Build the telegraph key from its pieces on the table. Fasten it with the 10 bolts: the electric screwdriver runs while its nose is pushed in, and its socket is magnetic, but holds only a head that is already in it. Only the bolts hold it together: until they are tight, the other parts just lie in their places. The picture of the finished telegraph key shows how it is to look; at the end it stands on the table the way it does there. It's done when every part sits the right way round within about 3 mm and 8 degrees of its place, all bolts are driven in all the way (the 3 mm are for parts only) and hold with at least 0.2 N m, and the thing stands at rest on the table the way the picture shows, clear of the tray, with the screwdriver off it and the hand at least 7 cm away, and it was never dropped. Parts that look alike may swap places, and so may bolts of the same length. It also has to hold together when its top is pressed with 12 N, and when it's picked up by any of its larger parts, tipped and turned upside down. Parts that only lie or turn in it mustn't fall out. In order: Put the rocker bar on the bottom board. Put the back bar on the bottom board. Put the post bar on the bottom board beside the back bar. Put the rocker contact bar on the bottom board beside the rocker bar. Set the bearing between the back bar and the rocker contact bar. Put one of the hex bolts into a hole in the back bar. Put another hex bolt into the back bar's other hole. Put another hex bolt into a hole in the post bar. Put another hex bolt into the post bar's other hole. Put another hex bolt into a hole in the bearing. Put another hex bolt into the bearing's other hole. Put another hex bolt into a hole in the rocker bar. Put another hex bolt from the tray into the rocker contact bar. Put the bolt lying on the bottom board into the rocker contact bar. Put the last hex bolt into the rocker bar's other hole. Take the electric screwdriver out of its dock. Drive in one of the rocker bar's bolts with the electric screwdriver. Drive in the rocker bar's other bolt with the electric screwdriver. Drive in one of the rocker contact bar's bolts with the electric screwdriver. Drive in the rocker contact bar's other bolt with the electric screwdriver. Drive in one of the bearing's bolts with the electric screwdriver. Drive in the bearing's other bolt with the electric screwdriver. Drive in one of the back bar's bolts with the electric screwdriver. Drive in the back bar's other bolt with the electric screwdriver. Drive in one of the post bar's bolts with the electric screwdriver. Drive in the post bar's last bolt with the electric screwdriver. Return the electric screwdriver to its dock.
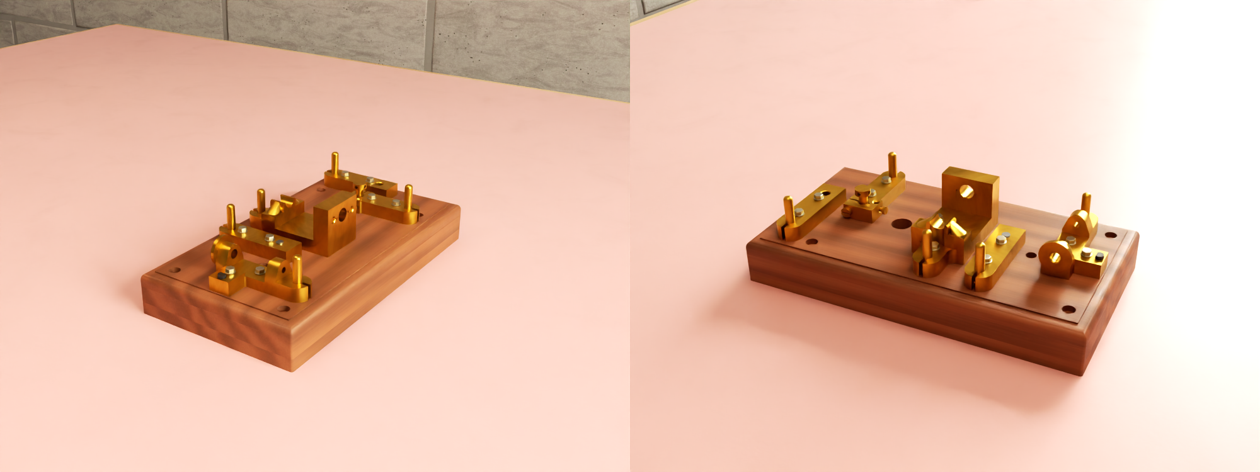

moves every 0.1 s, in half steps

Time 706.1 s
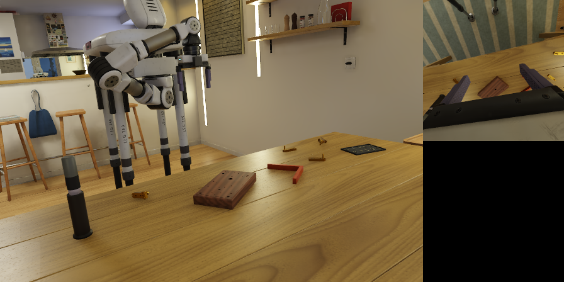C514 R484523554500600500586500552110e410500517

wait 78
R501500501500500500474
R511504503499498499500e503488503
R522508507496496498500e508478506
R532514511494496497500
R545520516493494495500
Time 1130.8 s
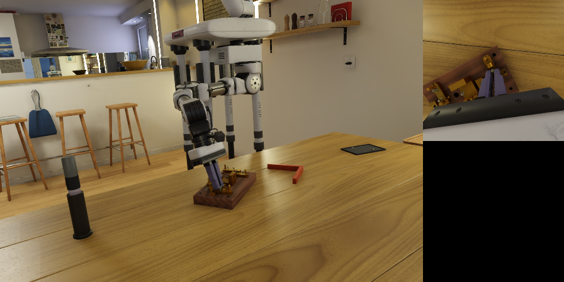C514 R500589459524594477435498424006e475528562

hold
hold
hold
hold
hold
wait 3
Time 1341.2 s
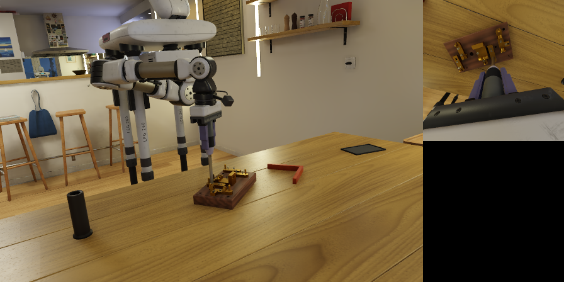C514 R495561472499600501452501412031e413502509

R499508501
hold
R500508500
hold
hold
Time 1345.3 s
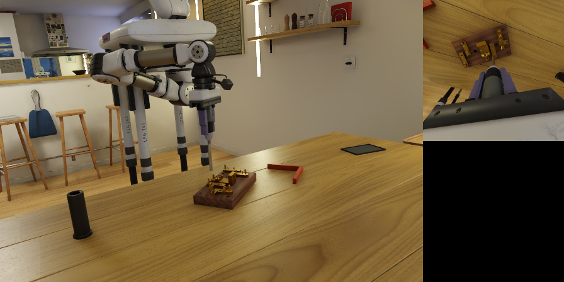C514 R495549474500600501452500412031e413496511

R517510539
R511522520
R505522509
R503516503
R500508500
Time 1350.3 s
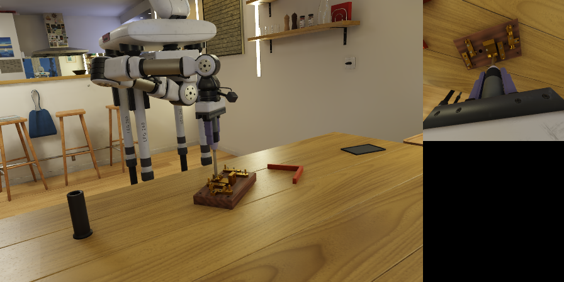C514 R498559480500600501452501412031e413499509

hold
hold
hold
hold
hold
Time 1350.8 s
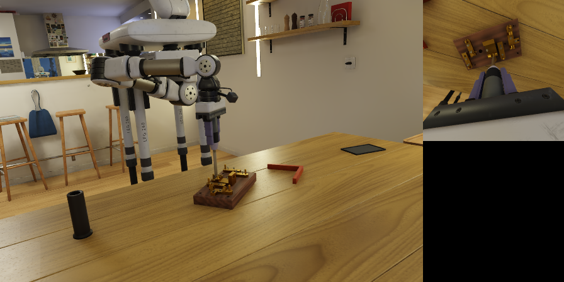C514 R498559480500600501452500412031e413499509

R501510499
hold
hold
R499510499
hold
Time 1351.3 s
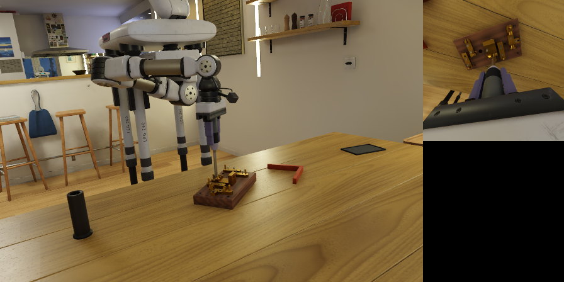C514 R498560480499600501452500412031e413499509

hold
R500508500
hold
hold
hold
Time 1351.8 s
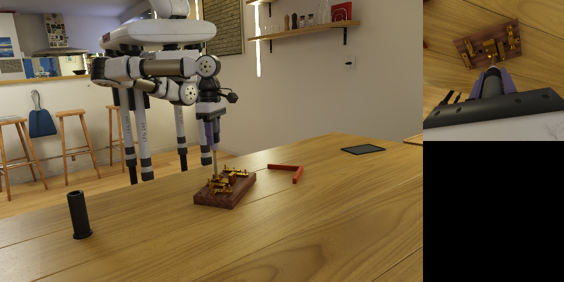C514 R498560480499600501452500412031e413499509

R499510499
hold
hold
hold
R499510501
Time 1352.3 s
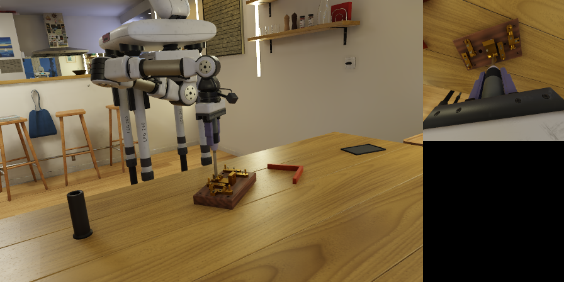C514 R498560480500600501452501412031e413500509

hold
hold
hold
hold
R500510500
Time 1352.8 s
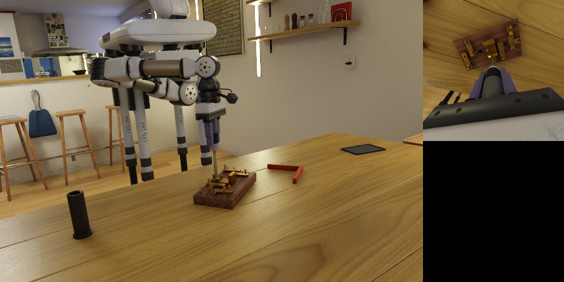C514 R498560480500600500452500412031e413500509

hold
hold
hold
hold
R500510500
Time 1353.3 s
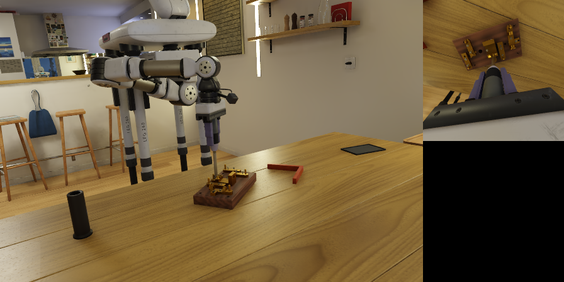C514 R498560480500600500452500412031e413500509

hold
R501510499
hold
hold
hold
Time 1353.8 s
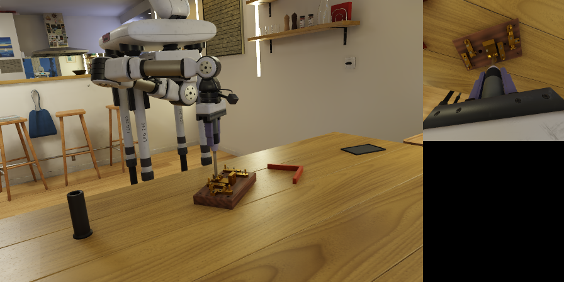C514 R498561480499600501452500412031e413500509

hold
hold
hold
R500508500
hold
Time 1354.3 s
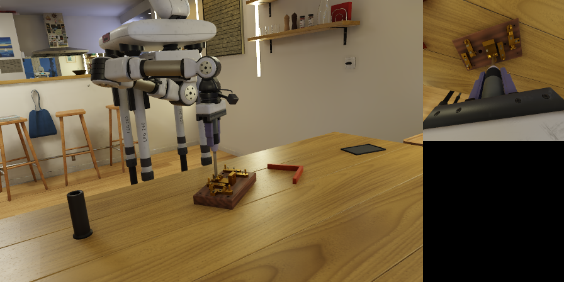C514 R498561480499600501452500412031e413500509

hold
R500510500
hold
hold
hold
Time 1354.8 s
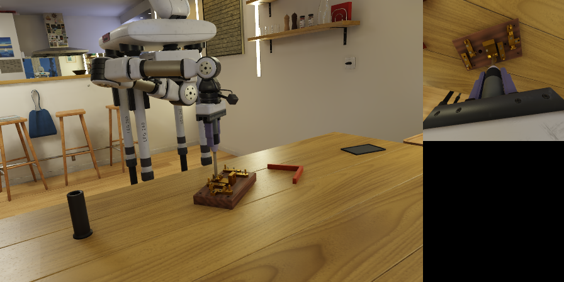C514 R498561480499600500452500412031e413500509

hold
R497508500
R499510499
R500510500
hold
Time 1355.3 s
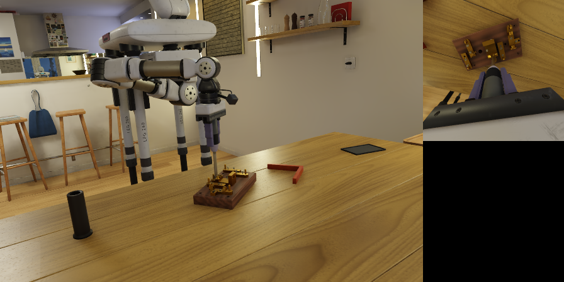C514 R498561480500600500452500412031e413500509

hold
hold
hold
hold
hold
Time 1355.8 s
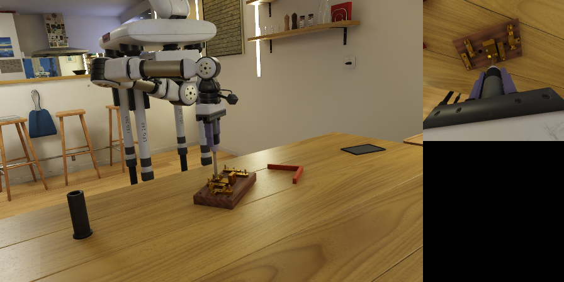C514 R498561480500600500452500412031e413500509

hold
hold
hold
hold
hold
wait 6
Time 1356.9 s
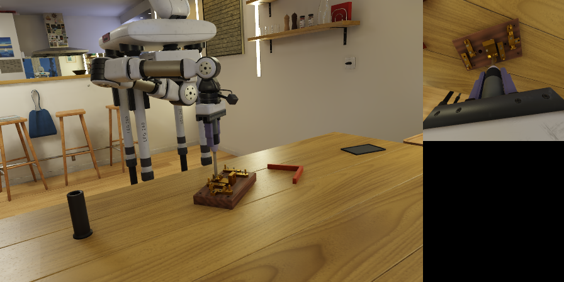C514 R498561480500600500452500412031e413500509

hold
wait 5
R500502500
R500490500
R500476500
R499464499
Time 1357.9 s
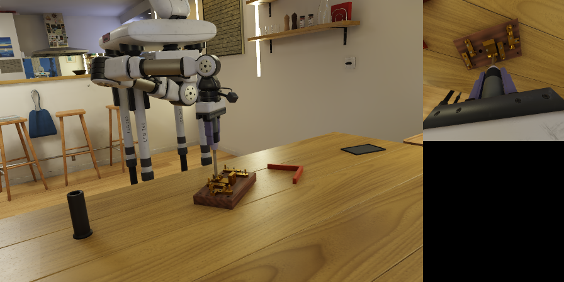C514 R498559480499600501452500412031e413499509

R501452499
R511450500
R530464500
R547490498
R541514497
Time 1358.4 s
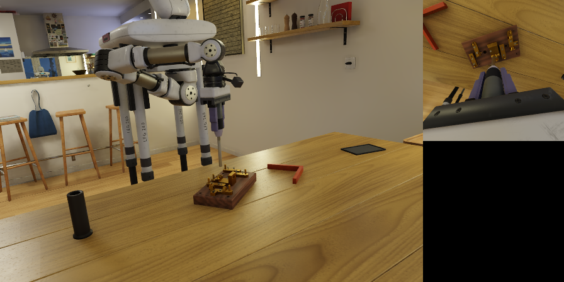C514 R504549480499600501452500412031e419494507

R518530499
R503530500
R500522500
R500512500
hold
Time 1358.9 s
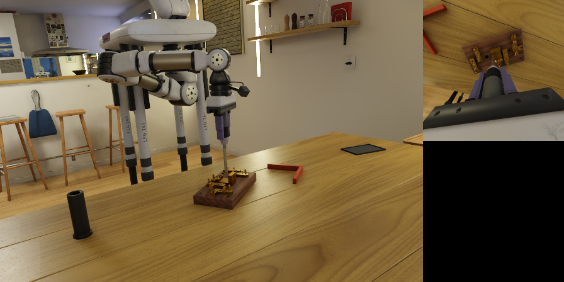C514 R507556479499600501452500412031e420496505

hold
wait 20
R501500501
R503502500
R503504500
R500506500
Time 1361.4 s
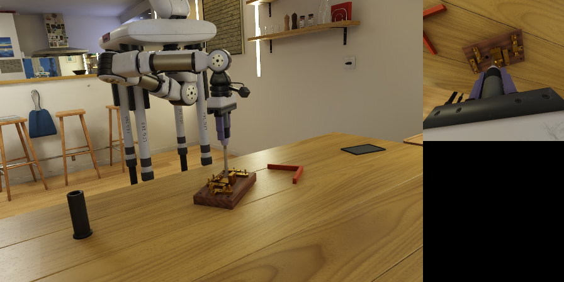C514 R507557479499600501452500412031e421497505

R500506500
R500506500
R500504500
R500506500
R501508499
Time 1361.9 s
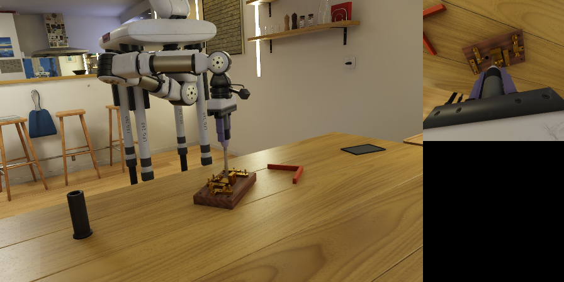C514 R507558479500600501452500412031e420497504

R501510499
hold
R499510499
hold
hold
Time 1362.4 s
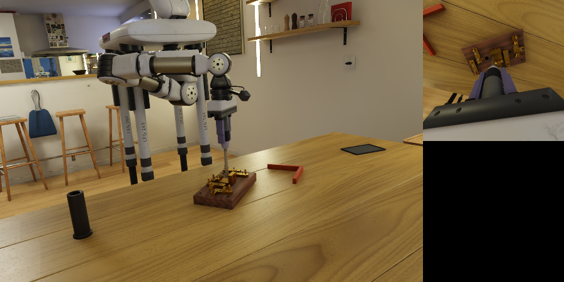C514 R507559479500600501452501412031e420498504

R500508500
hold
R500510500
hold
hold
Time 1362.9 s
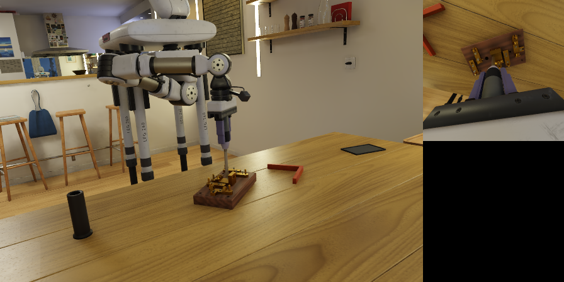C514 R507559479500600501452500412031e421498504

R500508500
hold
R500510500
hold
hold
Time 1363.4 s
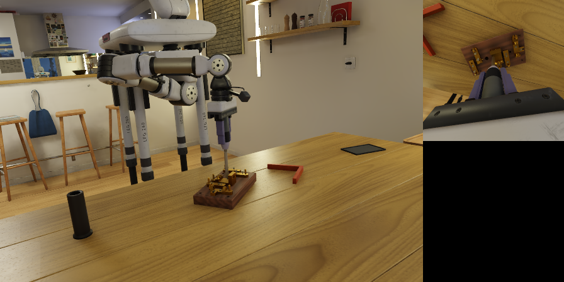C514 R507560479500600500452500412031e421498504

R499510499
hold
hold
hold
hold
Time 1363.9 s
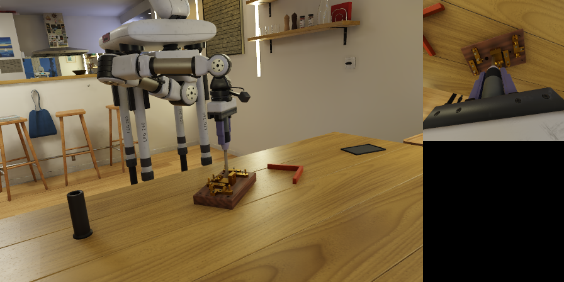C514 R507560479500600501452501412031e420498504

hold
R500508500
hold
hold
R501508501
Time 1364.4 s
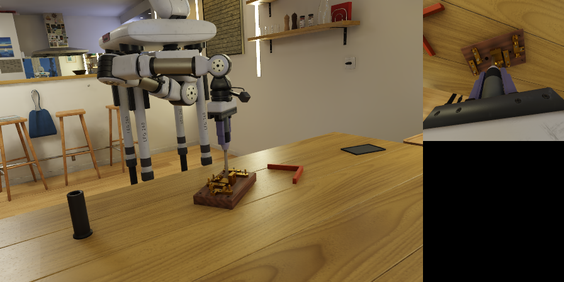C514 R507560479500600501452500412031e421498504

hold
R500508500
hold
R500510500
hold
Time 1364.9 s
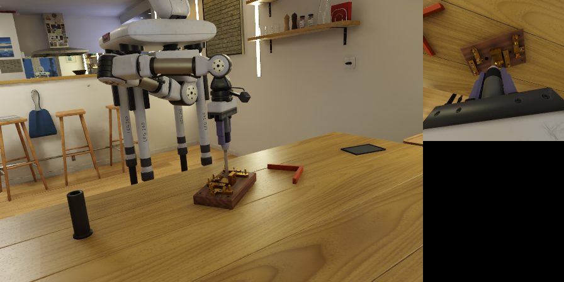C514 R507560479500600500452500412031e421498504

hold
hold
hold
hold
hold
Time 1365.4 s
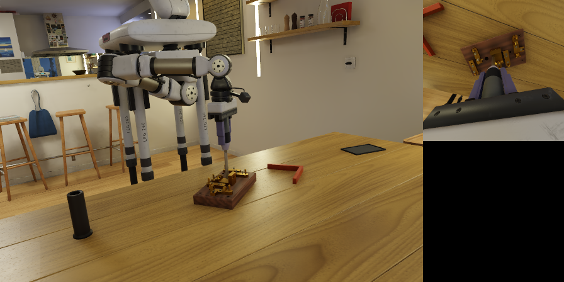C514 R507560479499600500452500412031e421498504

R501510501
hold
R500508500
hold
hold
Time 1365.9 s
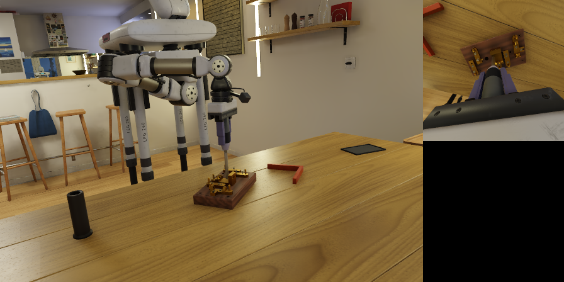C514 R507560479499600500452500412031e421498504

R499508501
hold
R500510500
hold
R501510499
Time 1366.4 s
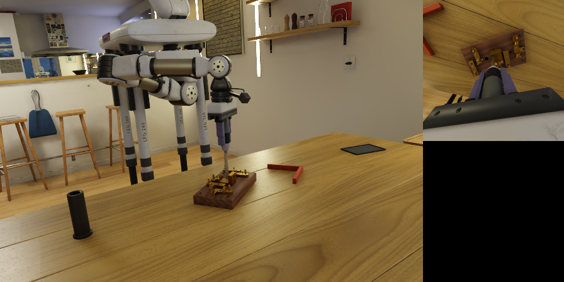C514 R507561479500600500452500412031e421498504

hold
R500510500
hold
hold
hold
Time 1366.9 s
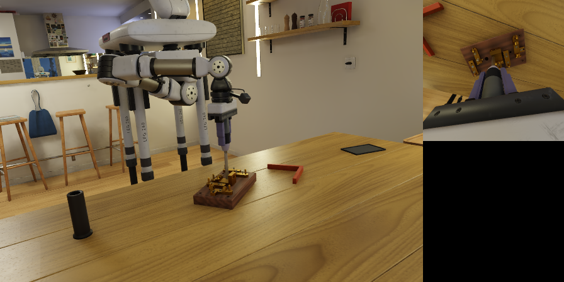C514 R507561479499600501452500412031e421498504

hold
hold
hold
hold
R500510500
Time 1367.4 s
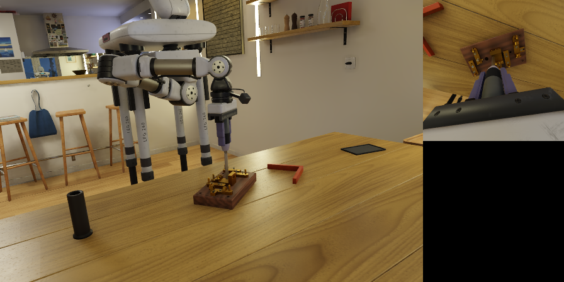C514 R507561479499600501452500412031e421499504

hold
hold
R501510499500502500500
hold
R500510500
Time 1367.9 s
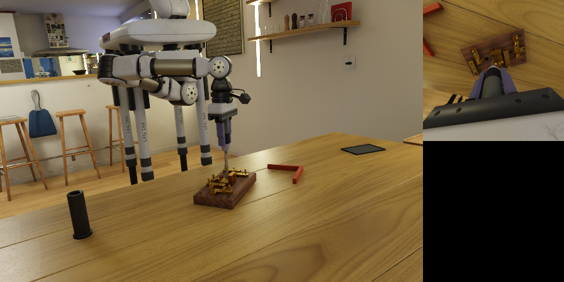C514 R507561479499600501452500412031e421498504

hold
hold
hold
hold
hold
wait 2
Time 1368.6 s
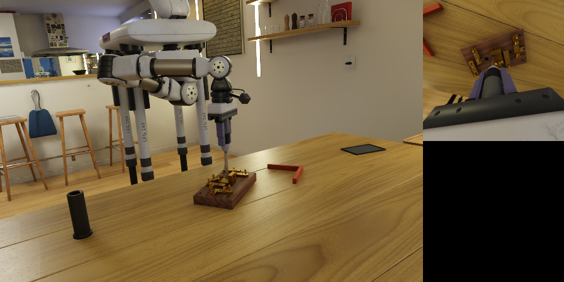C514 R507561479499600501452500412031e421498504

hold
hold
hold
hold
hold
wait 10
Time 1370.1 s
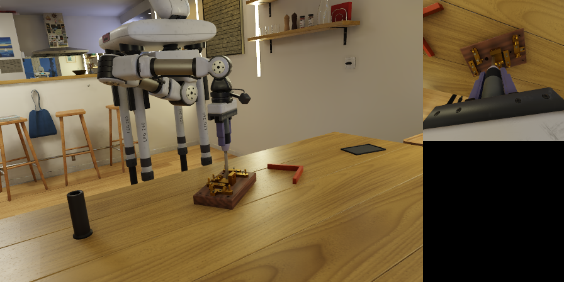C514 R507561479499600501452500412031e421498504

hold
hold
hold
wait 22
R499506499
R499496499
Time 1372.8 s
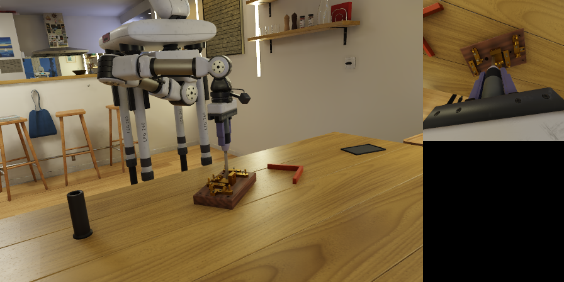C514 R507560479500600501452501412031e421498504

R500484497
R503474500
R511464506
R525472518e517490492
R536484524
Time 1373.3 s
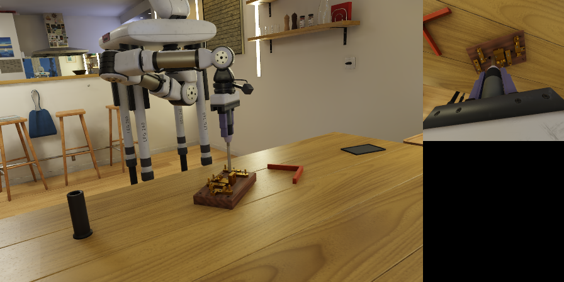C514 R511554482500600500452500412031e423496504

R541494530
R541496533e530500483
R536500530e528520477
R526504522e521528478
R515510511
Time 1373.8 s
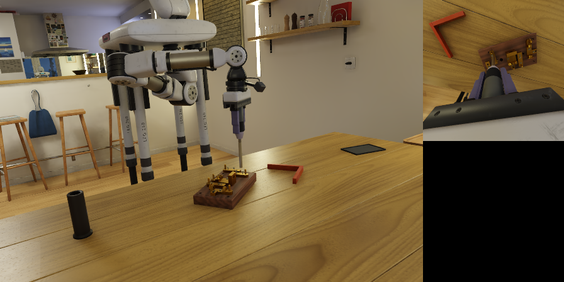C514 R520554488499600500452500412031e430498498

R507510505
hold
R500500500
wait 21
R500502500
R501506501
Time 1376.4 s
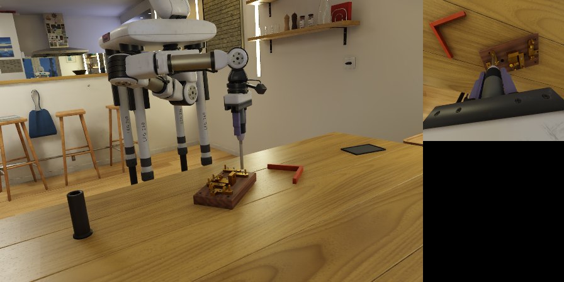C514 R520556489499600501452500412031e431499498

R500506503
R500506503
R500506500
R500506500
R500506500
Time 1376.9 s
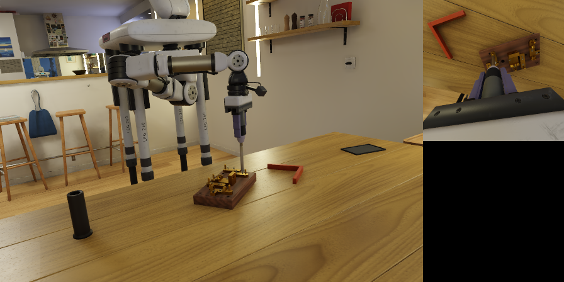C514 R520558489500600500452500412031e431500497

R500510500
R500510500
R500510500
R499510499
R500510500
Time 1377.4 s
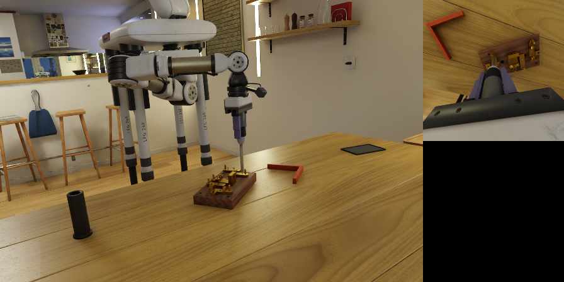C514 R520559489499600500452499412031e431500497

R501510499
R503510497
hold
R500508500
hold
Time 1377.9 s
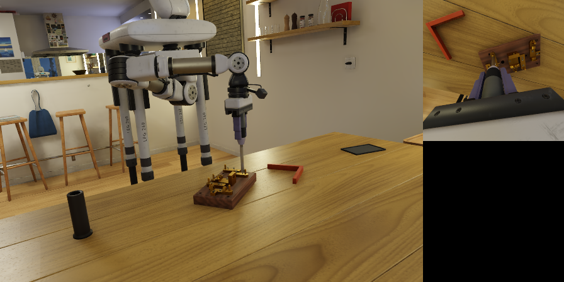C514 R521559488499600500452500412031e431501497

R499510499
hold
hold
R499510499
hold
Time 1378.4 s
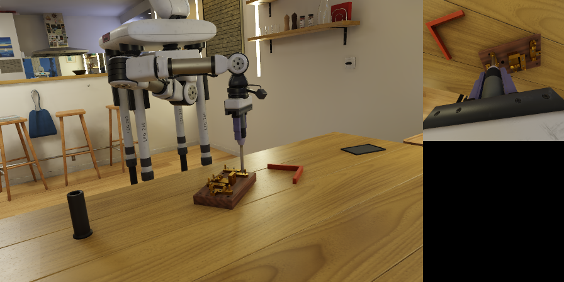C514 R520559488500600501452500412031e431501497

hold
hold
R501508499
hold
hold
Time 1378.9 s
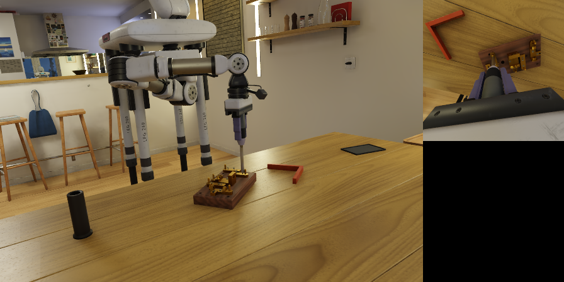C514 R521560488499600501452500412031e431501497

R501510499
hold
hold
hold
R501510499
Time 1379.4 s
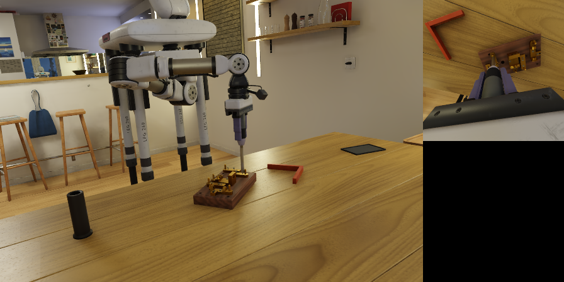C514 R521560488499600501452500412031e431501497

hold
hold
hold
R500508500
hold
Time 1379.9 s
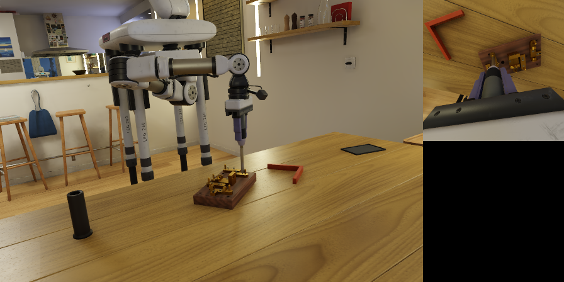C514 R521560488499600501452500412031e431501497

R500508500
R501510501
hold
hold
R501510499
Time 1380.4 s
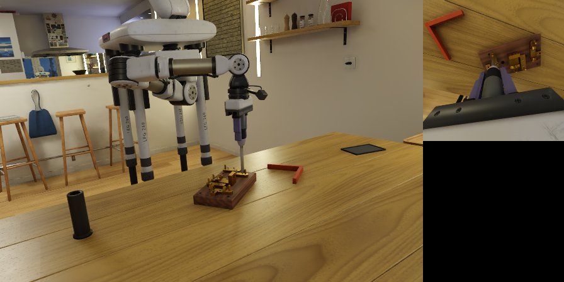C514 R521560489499600500452500412031e431501497

hold
hold
hold
hold
R500510500
